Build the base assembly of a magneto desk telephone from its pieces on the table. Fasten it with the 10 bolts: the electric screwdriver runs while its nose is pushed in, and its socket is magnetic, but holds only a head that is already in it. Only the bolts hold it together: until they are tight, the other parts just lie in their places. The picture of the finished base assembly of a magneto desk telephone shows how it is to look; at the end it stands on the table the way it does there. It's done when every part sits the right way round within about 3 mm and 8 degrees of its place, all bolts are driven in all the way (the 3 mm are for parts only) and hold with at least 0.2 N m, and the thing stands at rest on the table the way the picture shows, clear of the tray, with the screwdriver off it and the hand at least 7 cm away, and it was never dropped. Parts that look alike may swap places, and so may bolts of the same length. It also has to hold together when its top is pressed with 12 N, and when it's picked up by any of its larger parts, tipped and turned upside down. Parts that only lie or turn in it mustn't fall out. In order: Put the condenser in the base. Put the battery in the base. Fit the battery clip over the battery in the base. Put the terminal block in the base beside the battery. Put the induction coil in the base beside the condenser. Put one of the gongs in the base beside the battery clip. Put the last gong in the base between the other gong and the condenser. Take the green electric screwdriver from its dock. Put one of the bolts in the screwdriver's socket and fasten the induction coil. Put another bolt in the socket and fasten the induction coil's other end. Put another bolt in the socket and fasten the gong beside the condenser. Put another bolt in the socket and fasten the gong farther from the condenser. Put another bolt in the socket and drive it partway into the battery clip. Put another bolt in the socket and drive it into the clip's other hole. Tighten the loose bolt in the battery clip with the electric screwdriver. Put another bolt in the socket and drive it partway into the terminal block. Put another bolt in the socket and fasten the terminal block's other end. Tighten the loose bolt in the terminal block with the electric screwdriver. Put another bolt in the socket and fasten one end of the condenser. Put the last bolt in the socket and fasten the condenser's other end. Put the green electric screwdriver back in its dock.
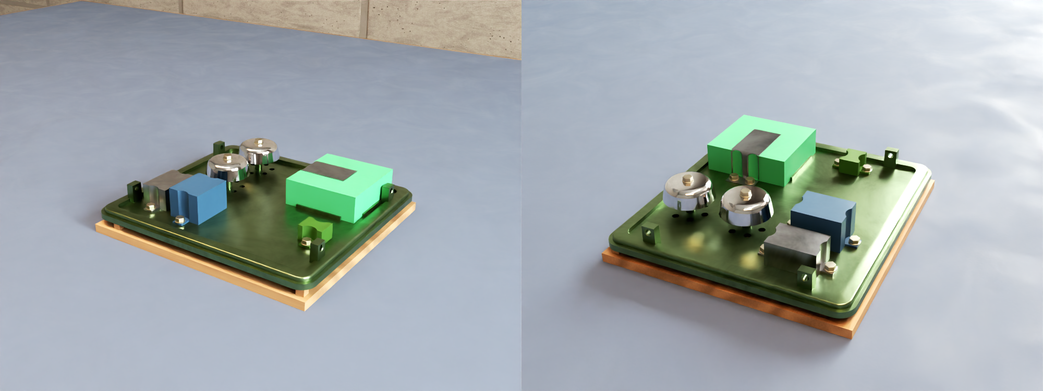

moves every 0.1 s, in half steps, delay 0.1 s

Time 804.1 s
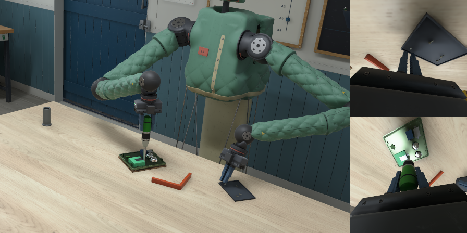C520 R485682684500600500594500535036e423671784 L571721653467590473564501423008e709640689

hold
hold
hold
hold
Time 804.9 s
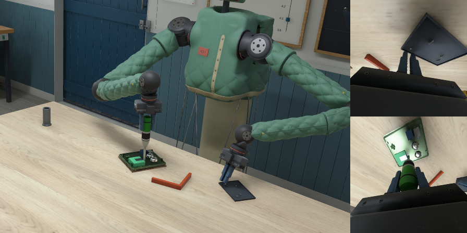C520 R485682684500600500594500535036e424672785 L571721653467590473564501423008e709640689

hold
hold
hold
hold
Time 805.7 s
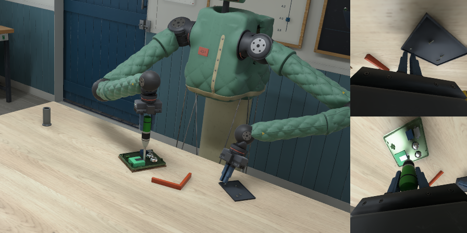C520 R485682684500600500594500535036e424672784 L571721653467590473564501423008e709640689

hold
hold
hold
hold
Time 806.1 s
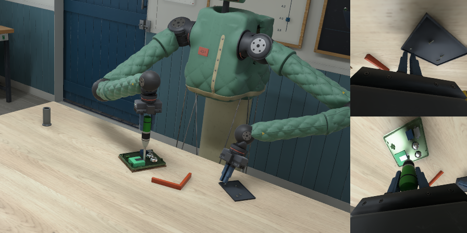C520 R485682684500600500594500535036e424672784 L571721653467590473564501423008e709640689

hold
hold
hold
hold
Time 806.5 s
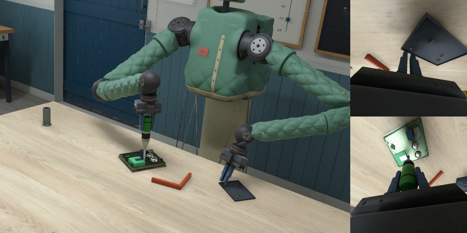C520 R485682684500600500594500535036e424672785 L571721653467590473564501423008e709640689

hold
hold
hold
hold
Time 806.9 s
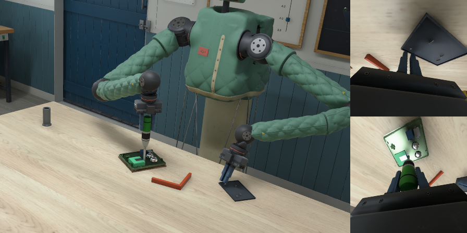C520 R485682684500600500594500535036e424672785 L571721653467590473564501423008e709640689

hold
hold
hold
hold
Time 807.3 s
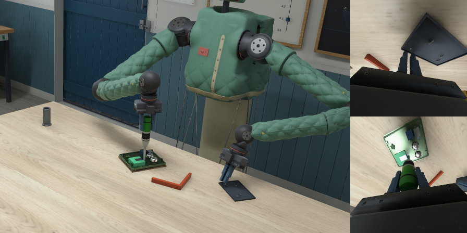C520 R485682684500600500594500535036e424672785 L571721653467590473564501423008e709640689

hold
hold
hold
hold
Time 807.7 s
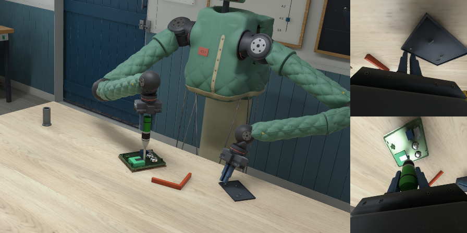C520 R485682684500600500594500535036e424672785 L571721653467590473564501423008e709640689

hold
hold
hold
hold
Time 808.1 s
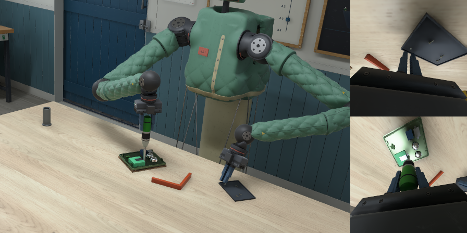C520 R485682684500600500594500535036e424672785 L571721653467590473564501423008e709640689

hold
hold
hold
hold
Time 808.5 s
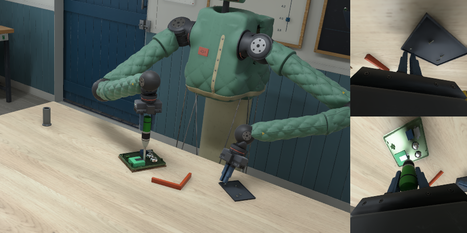C520 R485682684500600500594500535036e424672785 L571721653467590473564501423008e709640689

hold
hold
hold
hold
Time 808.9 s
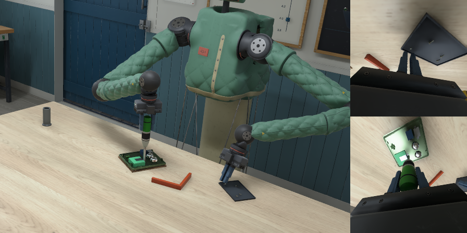C520 R485682684500600500594500535036e424672785 L571721653467590473564501423008e709640689

hold
hold
hold
hold
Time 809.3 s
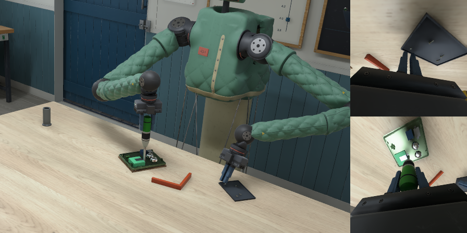C520 R485682684500600500594500535036e424672785 L571721653467590473564501423008e709640689

hold
hold
hold
hold
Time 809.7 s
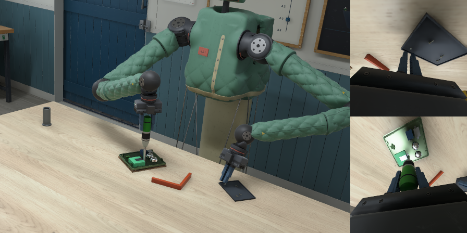C520 R485682684500600500594500535036e424672785 L571721653467590473564501423008e709640689

hold
hold
hold
hold
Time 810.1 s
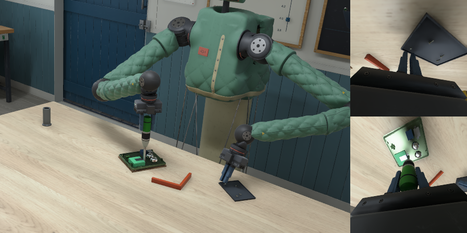C520 R485682684500600500594500535036e424672785 L571721653467590473564501423008e709640689

hold
hold
hold
hold
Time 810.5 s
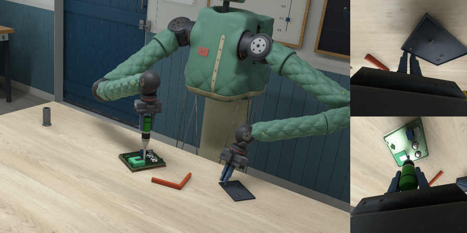C520 R485682684500600500594500535036e424672785 L571721653467590473564501423008e709640689

hold
hold
hold
hold
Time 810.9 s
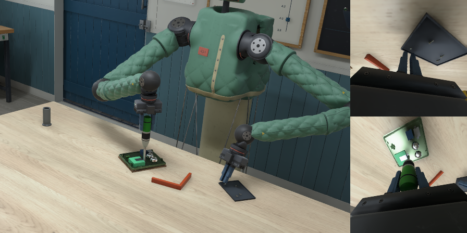C520 R485682684500600500594500535036e424672785 L571721653467590473564501423008e709640689

hold
hold
hold
hold
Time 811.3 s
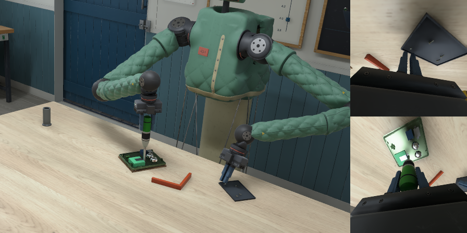C520 R485682684500600500594500535036e424672785 L571721653467590473564501423008e709640689

hold
hold
hold
hold
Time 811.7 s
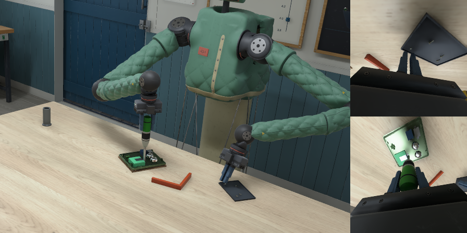C520 R485682684500600500594500535036e424672785 L571721653467590473564501423008e709640689

hold
hold
hold
hold
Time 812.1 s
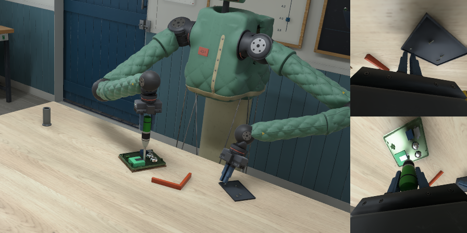C520 R485682684500600500594500535036e424672785 L571721653467590473564501423008e709640689

hold
hold
hold
hold
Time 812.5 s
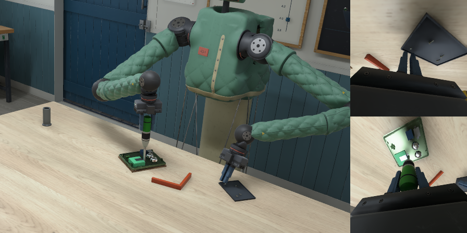C520 R485682684500600500594500535036e424672785 L571721653467590473564501423008e709640689

hold
hold
hold
hold
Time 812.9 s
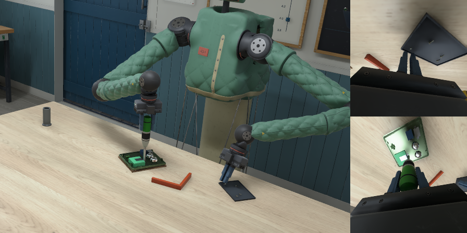C520 R485682684500600500594500535036e424672785 L571721653467590473564501423008e709640689

hold
hold
hold
hold
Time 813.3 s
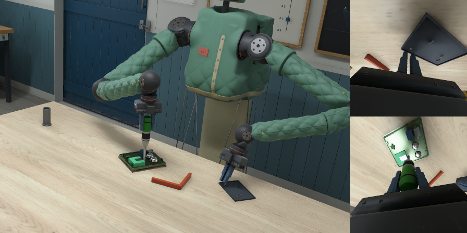C520 R485682684500600500594500535036e424672785 L571721653467590473564501423008e709640689

hold
hold
hold
hold
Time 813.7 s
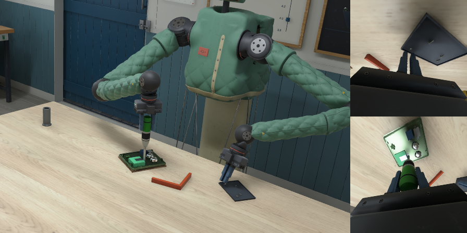C520 R485682684500600500594500535036e424672785 L571721653467590473564501423008e709640689

hold
hold
hold
hold
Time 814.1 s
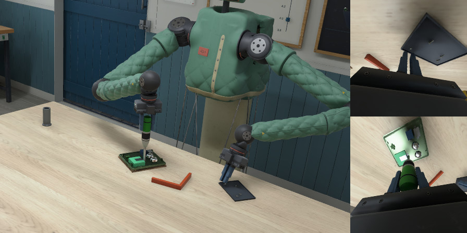C520 R485682684500600500594500535036e424672785 L571721653467590473564501423008e709640689

hold
hold
hold
hold
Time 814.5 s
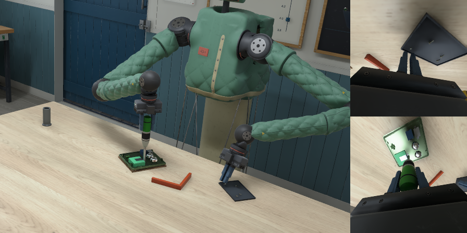C520 R486682684500600500594500535036e424672785 L571721653467590473564501423008e709640689

hold
hold
hold
hold
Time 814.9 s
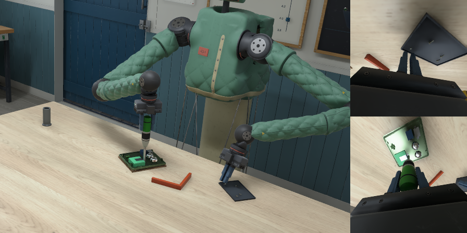C520 R485682684500600500594500535036e424672785 L571721653467590473564501423008e709640689

hold
hold
hold
hold
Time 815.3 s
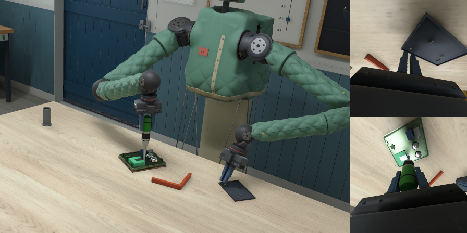C520 R485682684500600500594500535036e424672785 L571721653467590473564501423008e709640689

hold
hold
hold
hold
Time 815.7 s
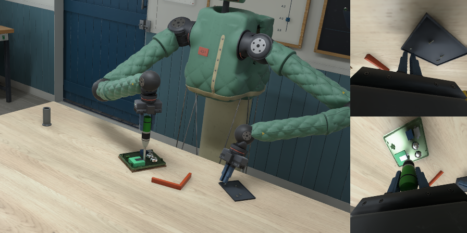C520 R485682684500600500594500535036e424672785 L571721653467590473564501423008e709640689

hold
hold
hold
hold
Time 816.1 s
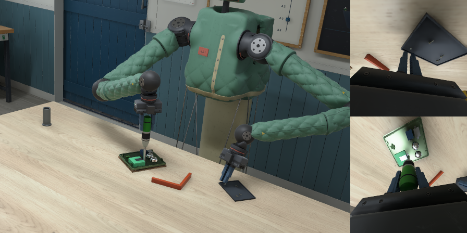C520 R485682684500600500594500535036e424672785 L571721653467590473564501423008e709640689

R499496503
R500492504e496490495
R500490504e490482496
hold
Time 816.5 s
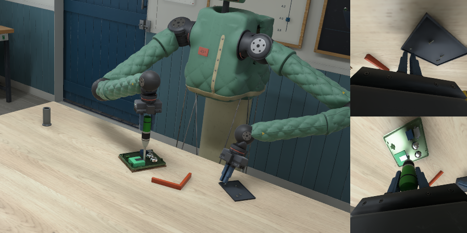C520 R485682684500600500594500535036e423671785 L571721653467591473564501423008e709640689

R499490503
hold
hold
hold
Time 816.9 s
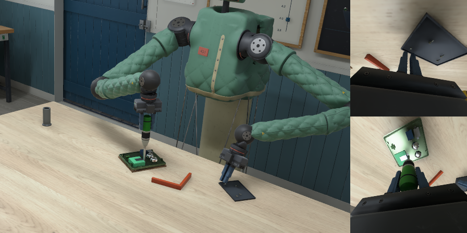C520 R485681684500600500594500535036e422669784 L571721653467590473564501423008e709640689

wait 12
R503494501e497488493
Re492480490
R502494499
hold
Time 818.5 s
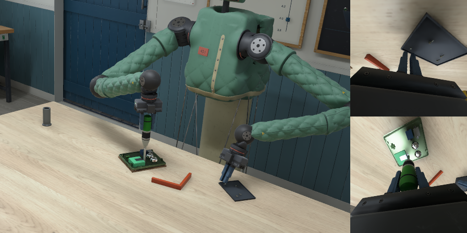C520 R486681684500600500594500535036e421667784 L571721653467590473564501423008e709640689

hold
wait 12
Re499494496
R499494503e491484495
R497494503e490480496
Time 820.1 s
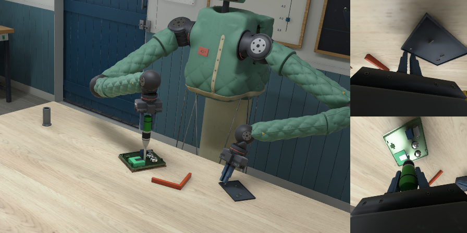C520 R486681683500600500594500535036e421667784 L571721653467590473564501423008e709640689

hold
hold
hold
hold
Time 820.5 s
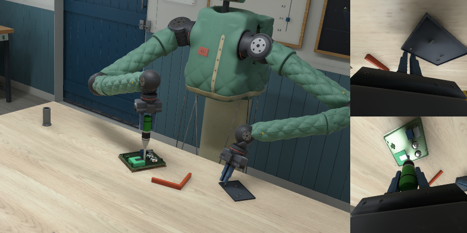C520 R486681683500600500594500535036e419664784 L571721653467590473564501423008e709640689

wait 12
R501496502
R501498502
R499500503
R499500503
hold
R501498504500484500500
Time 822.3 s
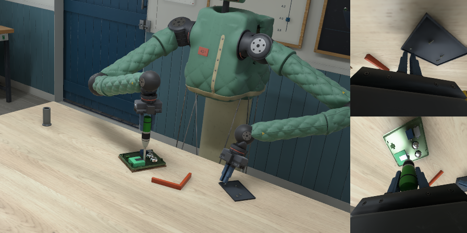C520 R486682683500600500594500535036e419664784 L571721653467590473564501423008e709640689

R500498504500454500500
R499500503500430500500
R499500503500422500500
R501498502500420500500
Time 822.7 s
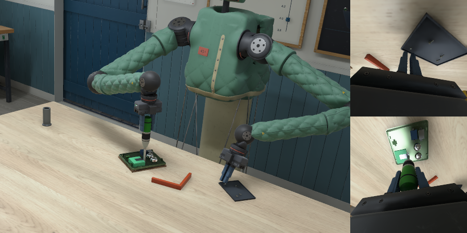C520 R486682683500600499581500559036e417662784 L571721653467590473564501423008e709640689

R501496504500422500500
R500496504500422500500
R500498504500424500500
R499498503500422500500
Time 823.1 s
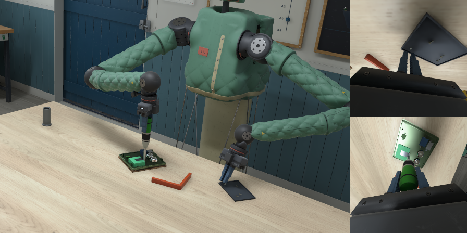C520 R486682684500600500537500593036e414655784 L571721653467590473564501423008e709640689

R500498504500422500500
R499498503500438500500
R499496503500468500500
R501498502
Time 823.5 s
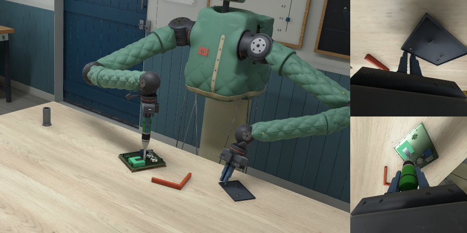C520 R486682684500600500486500599036e411650783 L571721653467590473564501423008e709640689

hold
hold
hold
hold
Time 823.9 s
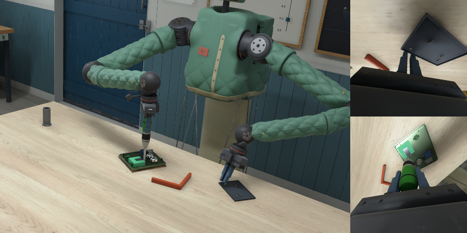C520 R486682684500600500482500598036e411650783 L571721653467590473564501423008e709640689

hold
hold
Re511516496
hold
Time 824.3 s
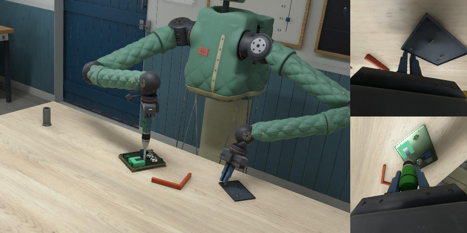C520 R486682684500600500482500598036e411650783 L571721653467590473564501423008e709640689

hold
R499496503
hold
hold
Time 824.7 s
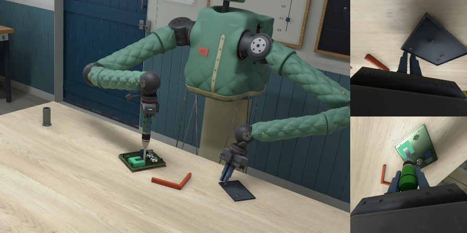C520 R486682684500600500482500598036e412652783 L571721653467590473564501423008e709640689

hold
hold
hold
hold
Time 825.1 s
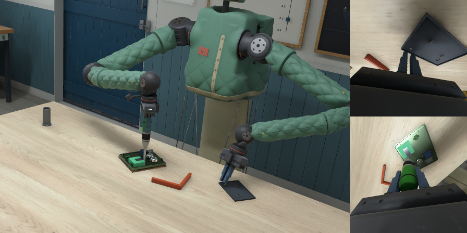C520 R486682684500600500482500598036e412652783 L571721653467590473564501423008e709640689

hold
hold
hold
hold
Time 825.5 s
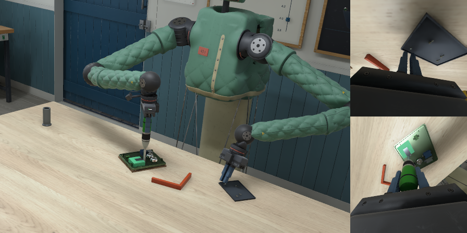C520 R486682684500600500482500598036e412652783 L571721653467590473564501423008e709640689

hold
hold
hold
hold
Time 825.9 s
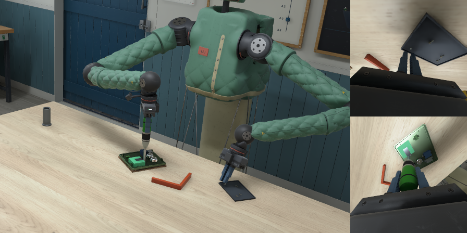C520 R486682684500600500482500598036e412652783 L571721653467590473564501423008e709640689

hold
hold
hold
hold
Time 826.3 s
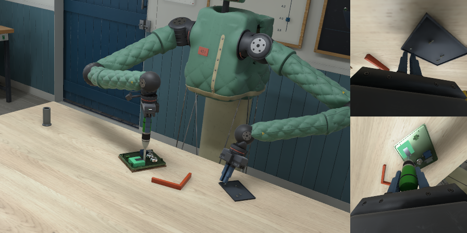C520 R486682684500600500482500598036e412652783 L571721653467590473564501423008e709640689

hold
hold
hold
hold
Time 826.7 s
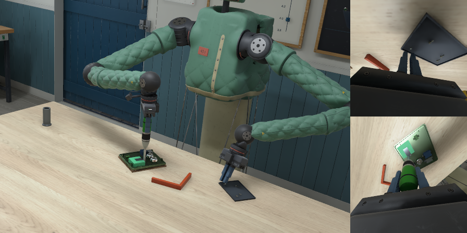C520 R486682684500600500482500598036e412652783 L571721653467590473564501423008e709640689

hold
hold
hold
hold
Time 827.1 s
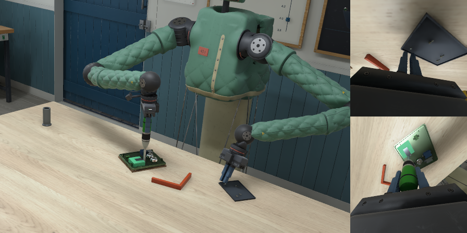C520 R486682684500600500482500598036e412652783 L571721653467590473564501423008e709640689

hold
hold
hold
hold
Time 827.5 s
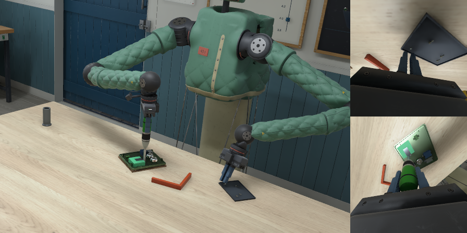C520 R486682684500600500482500598036e412652783 L571721653467590473564501423008e709640689

hold
hold
hold
hold
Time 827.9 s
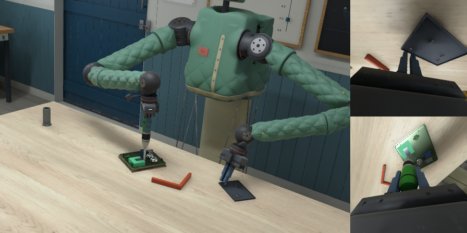C520 R486682684500600500482500598036e412652783 L571721653467590473564501423008e709640689

hold
hold
hold
hold
